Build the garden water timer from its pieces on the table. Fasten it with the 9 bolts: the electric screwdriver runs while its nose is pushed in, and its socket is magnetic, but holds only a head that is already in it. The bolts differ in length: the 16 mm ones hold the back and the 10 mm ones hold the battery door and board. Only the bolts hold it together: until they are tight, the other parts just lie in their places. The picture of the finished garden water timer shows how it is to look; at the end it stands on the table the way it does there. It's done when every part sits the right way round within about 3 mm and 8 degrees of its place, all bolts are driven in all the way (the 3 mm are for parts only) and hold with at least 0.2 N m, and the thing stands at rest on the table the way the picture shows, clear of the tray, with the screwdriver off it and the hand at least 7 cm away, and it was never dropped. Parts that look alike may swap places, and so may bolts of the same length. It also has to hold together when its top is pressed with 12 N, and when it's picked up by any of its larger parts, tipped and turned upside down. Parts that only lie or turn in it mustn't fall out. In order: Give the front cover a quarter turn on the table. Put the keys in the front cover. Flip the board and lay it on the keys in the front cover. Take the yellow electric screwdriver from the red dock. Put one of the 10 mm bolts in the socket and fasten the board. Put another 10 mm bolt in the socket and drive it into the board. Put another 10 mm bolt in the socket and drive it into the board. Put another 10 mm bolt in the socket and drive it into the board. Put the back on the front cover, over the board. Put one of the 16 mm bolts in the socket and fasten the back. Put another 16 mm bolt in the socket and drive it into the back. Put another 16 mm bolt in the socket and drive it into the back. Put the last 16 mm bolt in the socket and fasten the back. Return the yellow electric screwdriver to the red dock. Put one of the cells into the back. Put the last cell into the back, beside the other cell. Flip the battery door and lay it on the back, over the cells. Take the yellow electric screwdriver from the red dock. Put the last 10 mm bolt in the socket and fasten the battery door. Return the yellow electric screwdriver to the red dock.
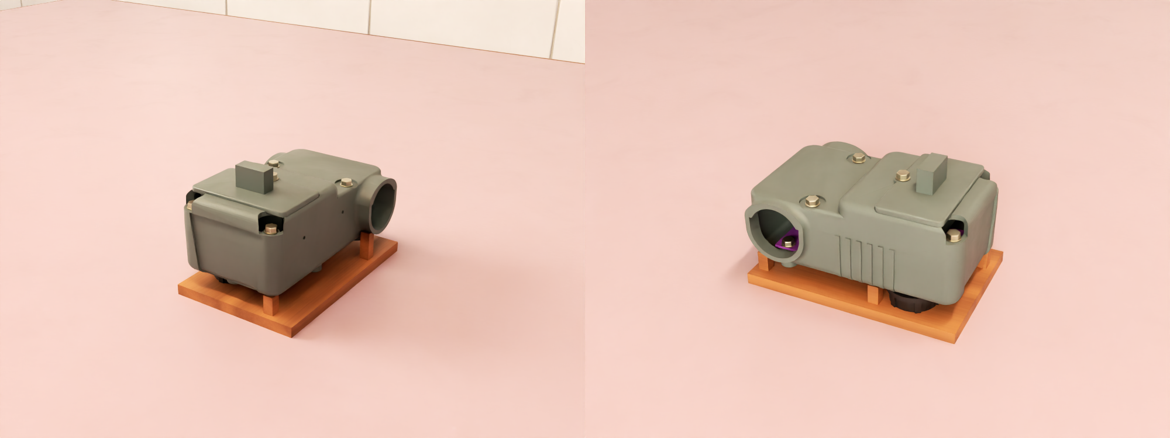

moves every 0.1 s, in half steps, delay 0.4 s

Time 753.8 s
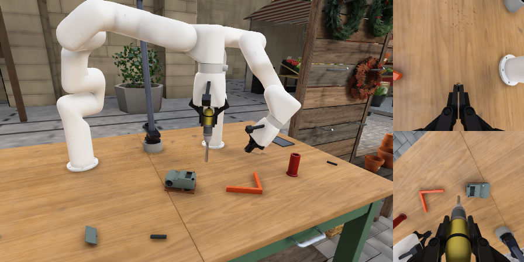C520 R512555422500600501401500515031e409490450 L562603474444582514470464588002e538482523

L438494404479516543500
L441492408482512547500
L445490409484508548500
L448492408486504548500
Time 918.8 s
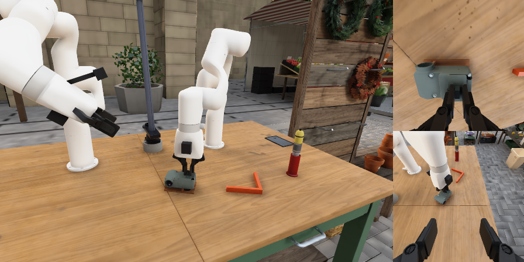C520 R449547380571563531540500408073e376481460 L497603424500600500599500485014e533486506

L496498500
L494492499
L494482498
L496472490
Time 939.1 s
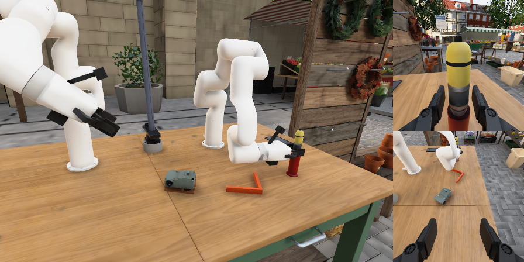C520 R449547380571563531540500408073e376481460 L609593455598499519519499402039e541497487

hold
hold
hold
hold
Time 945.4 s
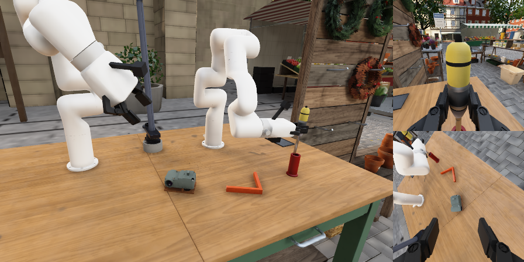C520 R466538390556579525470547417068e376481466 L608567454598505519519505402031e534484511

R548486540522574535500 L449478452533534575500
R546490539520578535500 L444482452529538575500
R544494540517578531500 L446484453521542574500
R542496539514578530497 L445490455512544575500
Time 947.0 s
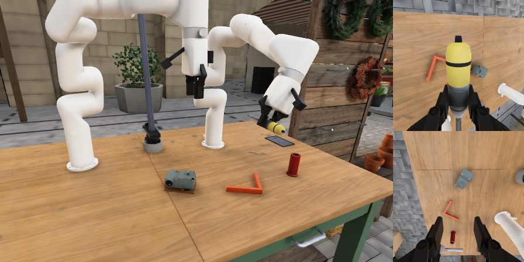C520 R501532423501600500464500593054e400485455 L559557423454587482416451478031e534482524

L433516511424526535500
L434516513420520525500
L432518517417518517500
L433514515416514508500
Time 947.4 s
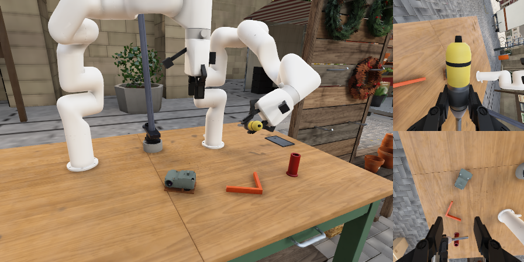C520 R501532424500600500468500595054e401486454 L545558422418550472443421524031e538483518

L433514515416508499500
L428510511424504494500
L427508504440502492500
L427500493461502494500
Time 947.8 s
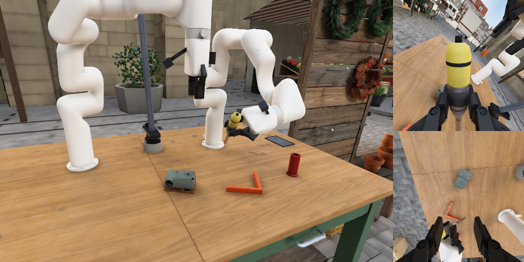C520 R501532424500600500468500595054e401486454 L530562425407516468465443574031e541485512

L427496487482500497500
L440492483494500498500
L453492487
L472494490
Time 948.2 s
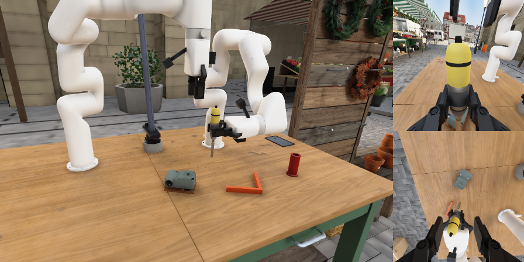C520 R501532424500600500468500595054e401486454 L515564427405501468468491594031e540485510

hold
hold
L500498500
hold
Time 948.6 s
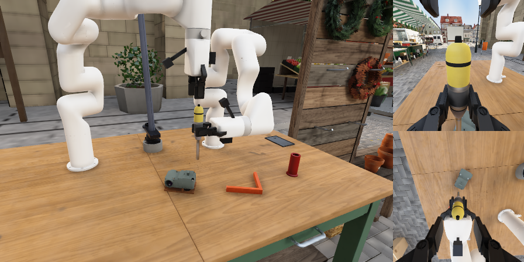C520 R501532424500600500468500595054e401486454 L502563424405500469469500595031e536484510

hold
hold
hold
L500498500499500502500
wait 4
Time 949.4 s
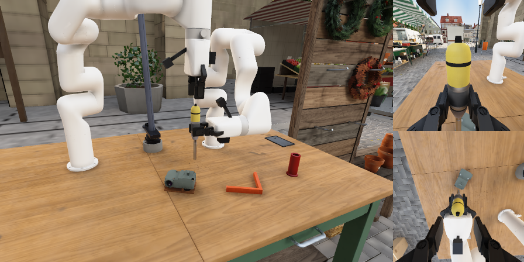C520 R501532424500600500468500595054e401486454 L501563423405500468468500595031e536484511

L500500500
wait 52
R500506500501500498497
R497516501501500498507
R498532499
R500546500
R501554498
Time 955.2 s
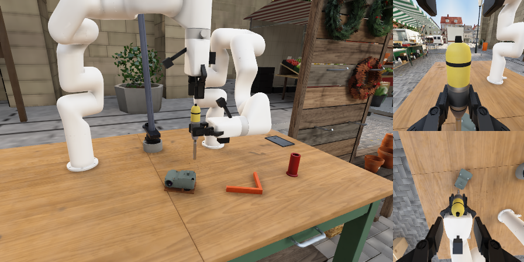C520 R501532424500600500468500595054e401486454 L501563423405499468468500595031e536484510

R500554500
R499550502
R499548502
R500538500500500500503
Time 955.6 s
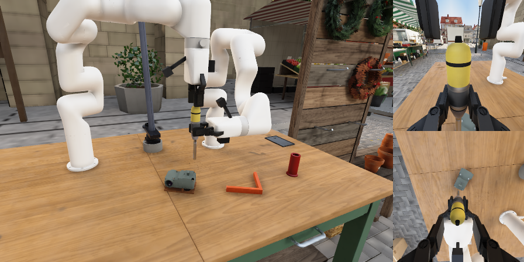C520 R501540424500600500468500595051e400485455 L501563423405499468468500595031e536484510

R500528500500500500503
R502516501501500498503
R500506500501500498503
R501500498500500500503
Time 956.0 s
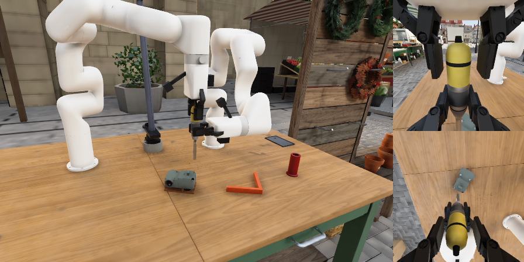C520 R501551424500600500468500595051e399485455 L501563423405499468468500595031e536484510

R501498498500500500503
R500502500500500500503
R500500500498500499496
R500498500500500500460
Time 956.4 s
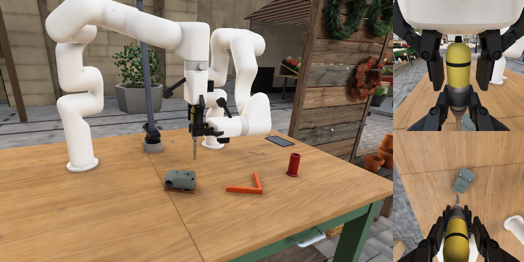C520 R501554424501600501468500595051e399485455 L501563423405499468468500595031e536484510

R499498502500500500460
R500500500500500500460
R500500500500500500460
hold
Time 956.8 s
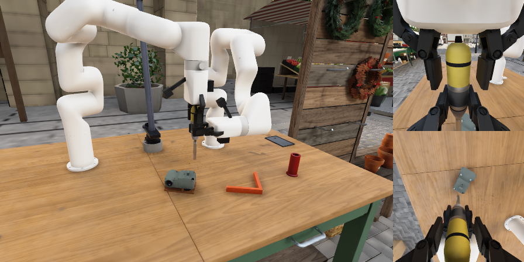C520 R501554424501600500468500595053e399485455 L501563423405499468468500595031e536484510

R501500503
hold
hold
hold
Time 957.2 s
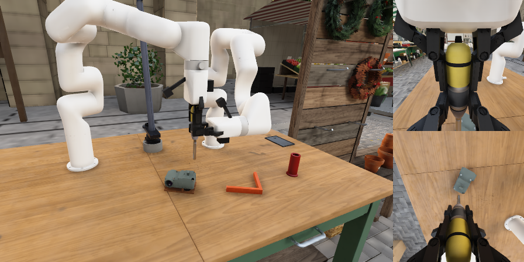C520 R501554424500600500468500595031e399485455 L501563423405499469469500595031e536484510

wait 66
L501500498500500500523
hold
hold
hold
hold
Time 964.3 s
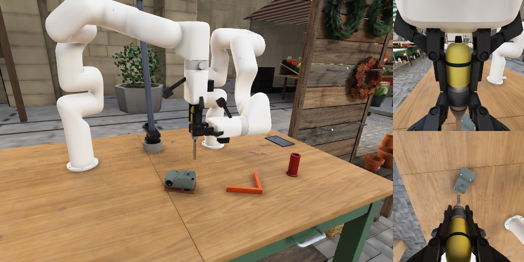C520 R501554424500600500468500595031e399485455 L501563423405499469469500595031e536484510

hold
hold
hold
hold
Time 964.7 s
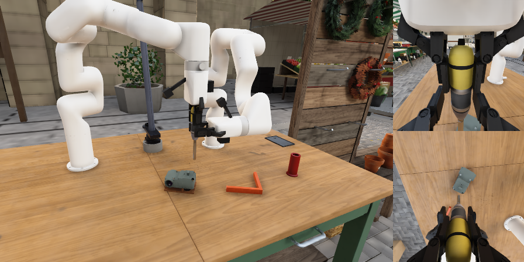C520 R501554424500600500468500595031e399485455 L501563423405499468468500595055e536485510

hold
L506500502
L520500509
L541500515
L562500522
L573502533502500496503
L574508546504500491503
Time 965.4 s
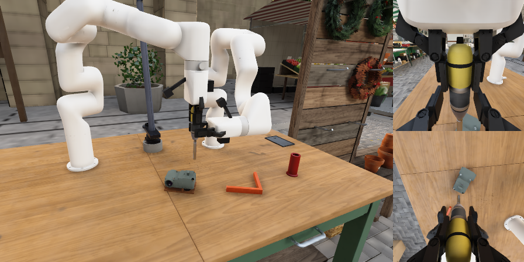C520 R501554424500600500468500595031e399485455 L501563423405499469469500595054e536485510

L569514562507500483495
L566524574511502479500
R503500499500494500500 L562528579512502477489
R507500499500482500500 L566530580510500476500
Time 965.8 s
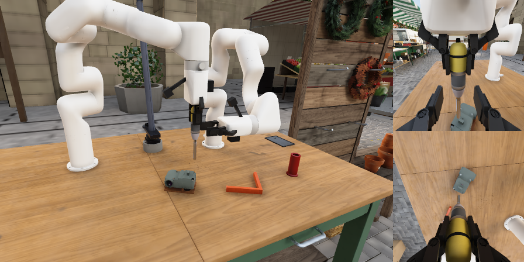C520 R501554424500600500468500595031e399485455 L513563428405501468468500595054e539484512

R516502498500464500500 L570528580511500474500
R522504499500442500500 L568528576513502475500
R524506499500426500500 L571528578514500473495
R527502498498420499500 L570528580514500473500
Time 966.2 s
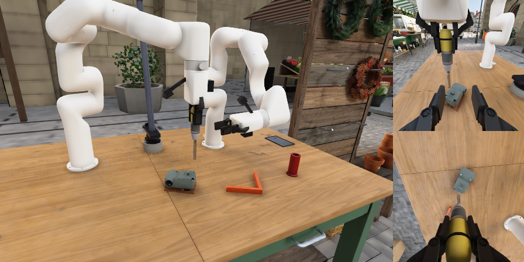C520 R501554424500600500467500594031e399485455 L527567443406516468468497595046e538482520

R528500496498422499500 L569526577511502474497
R525502498500422500500 L569528577511502474500
R520502498500432500500 L569528577514500473500
R516500498500452500500 L568528575514500473497
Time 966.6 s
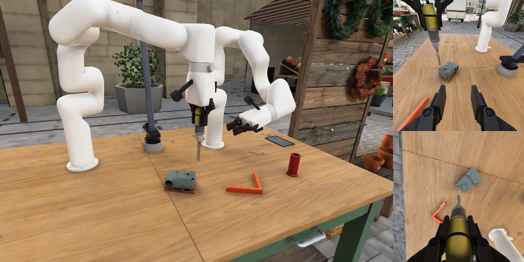C520 R506555424500600501433499574031e403487453 L542574460411535469466495594041e536481529

R512500503500470500500 L570528575512500472494
L566526574511500474500
L570526575512498472500
R498498499500500500500 L572528576514498473500
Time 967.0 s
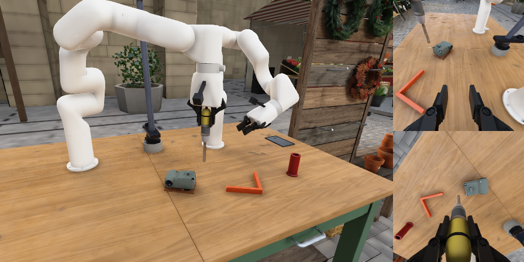C520 R511555423500600500404500528031e407489449 L556579477420553473464494593038e533481535

L572526576513498475495
R500498500 L570526580511500474500
L570524580512498472497
L571526578512498472500
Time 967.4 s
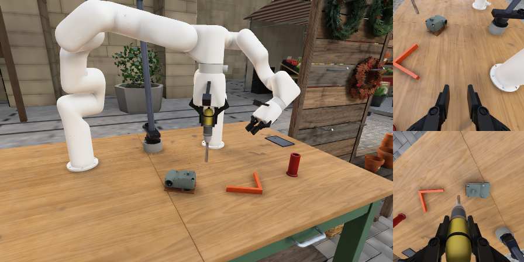C520 R512556423500600500401500515031e408490449 L570585493431569476462493592032e531481538

L570528575512498472500
L570526582512498472497
L568524581512498472495
L568524581512498472500
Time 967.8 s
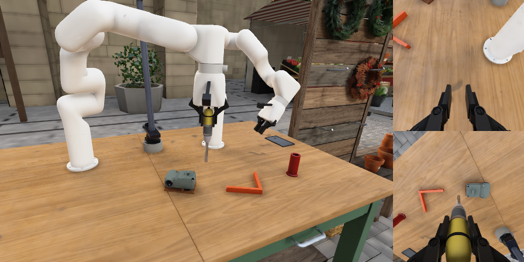C520 R512556423500600500401500515031e408490449 L585591510446582482459493591023e531481539

L570524582512498472497
L575522584510496472500
L574522581510496472500
L575524580510496472497
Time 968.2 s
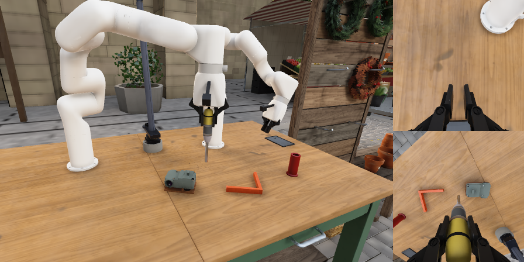C520 R512556423500600500401500515031e408490449 L600596527462592487455494589019e533481539

L571524574509498473494
L567524572508498475500
L558522564508498477500
L539516542507498483500
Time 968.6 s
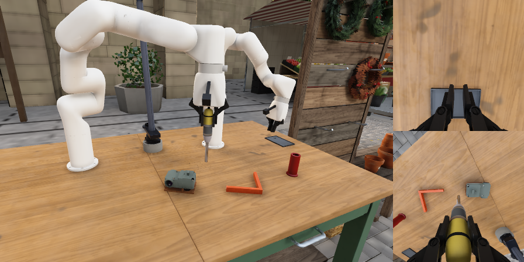C520 R512556423500600500401500515031e408490449 L614601545480598494452496588016e539482536

L522510525505498489500
L513504510
hold
hold
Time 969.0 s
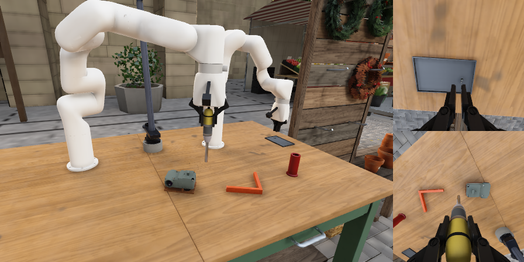C520 R512556423500600500401500515031e408490449 L628606560497600499450499587009e549484531

hold
hold
hold
hold
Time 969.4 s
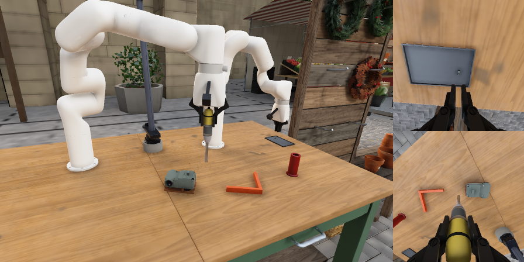C520 R512556423500600500401500515031e408490449 L631607563501600501450500586009e552484530

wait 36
L500506500498500499500
L500510500e506502507
L499512502498500499500
L499510502e503500514
L500512500496500498500
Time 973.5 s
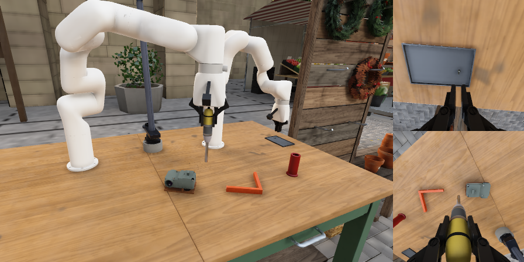C520 R512556423500600500401500515031e408490449 L631607563502600501450500586009e551484530

L500510500e503500514
L501510498
L498510499499500497500e503500514
L500510500497500497500
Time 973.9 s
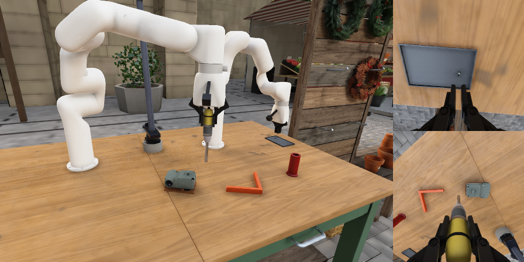C520 R512556423500600500401500515031e408490449 L630610563502600499450501586009e553485532

L500510504496498498500e504502517
L502510501
L501510503498498499500e504502517
L500510500496500498500
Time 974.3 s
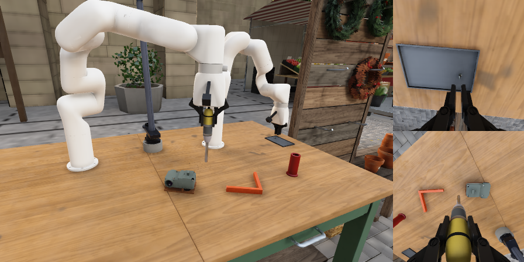C520 R512556423500600500401500515031e408490449 L631612563503600498450504586009e553485535

L499510502
L501512498e504502510
L501512498499500497500
L499512502
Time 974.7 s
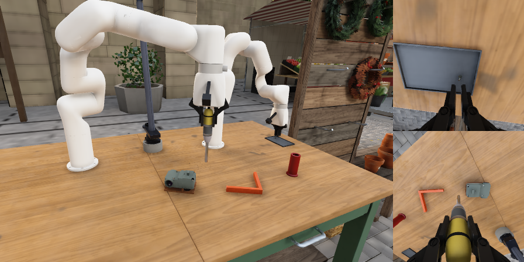C520 R512556423500600500401500515031e408490449 L631614563504600496449505586009e554486538

L498512499
hold
hold
hold
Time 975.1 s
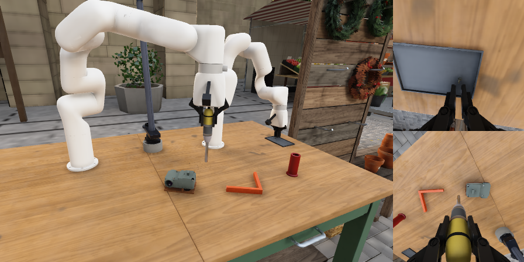C520 R512556423500600500401500515031e408490449 L631617563505600495449507586009e556486540

L500500500500500500503
L500500500500500500503
L500500500500500500503
L500500500500500500495
hold
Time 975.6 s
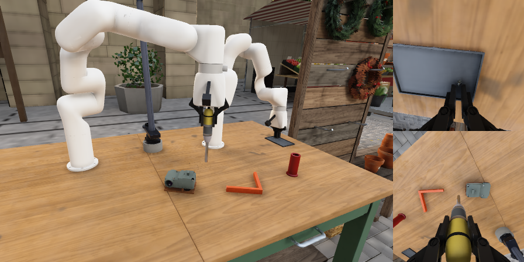C520 R512556423500600500401500515031e408490449 L631618563505600495449507586009e556487540

hold
hold
hold
hold
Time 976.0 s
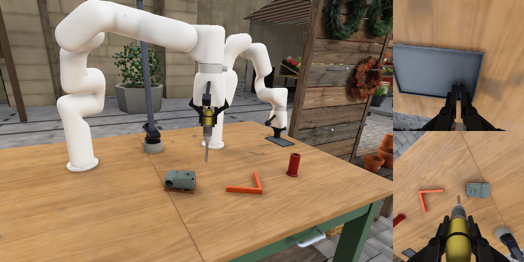C520 R512556423500600500401500515031e408490449 L631618563505600495449507586005e556487540

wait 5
L498500499
L494500498
L493502497
L493502497
L494504498
L496504498
hold
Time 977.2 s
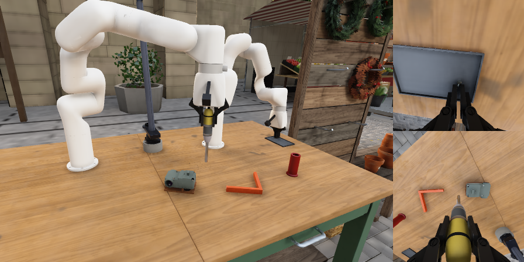C520 R512556423500600500401500515031e408490449 L630618563505600495449507586005e556487540

hold
hold
hold
hold
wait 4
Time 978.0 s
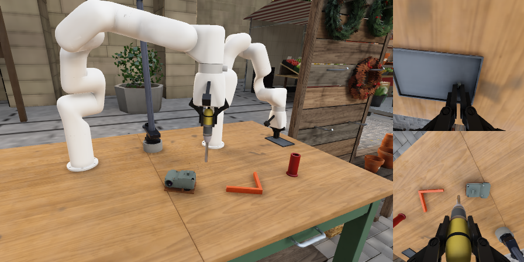C520 R512556423500600500401500515031e408490449 L629618563505600495449507586005e556486540

hold
L496502498499500502495
hold
L498502499500500500500
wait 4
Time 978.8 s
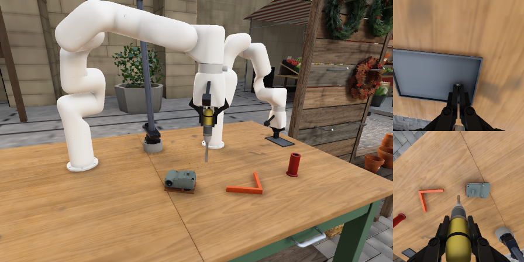C520 R512556423500600500401500515031e408490449 L629618563505600494449507586002e556486540

hold
hold
hold
hold
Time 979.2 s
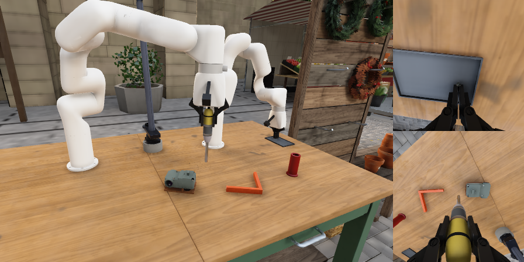C520 R512556423500600500401500515031e408490449 L629618563505600495449507586002e556486540

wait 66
L500490500
R497498501 L498476499
L493460486500504500500
L477456466501508503500
L460466440502512505500
L444482422502518505500
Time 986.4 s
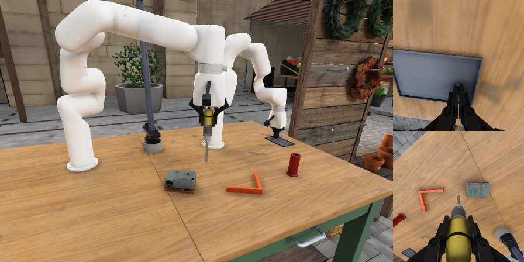C520 R512556423500600500401500515031e408490449 L629618562505600494449507586002e555486540

L435492412501520507500
L437496417501518509500
L442492412500520511500
L443488413501518513500
